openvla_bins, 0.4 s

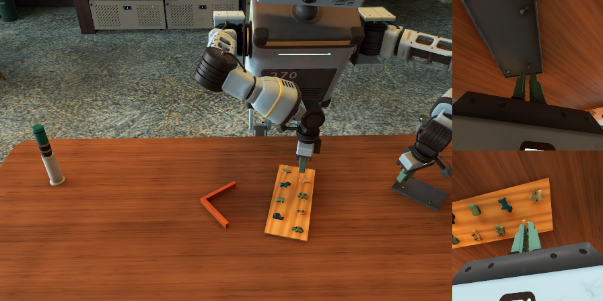R 247 56 1261, 0 78 62, 24 -61 76, 6. L 572 88 1252, -9 62 78, -92 24 -30, 10. Base. Camera 893, 0 -78 -63

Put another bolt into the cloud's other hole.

133 134 129 128 128 128 0 130 134 128 108 133 119 34 128 128 128
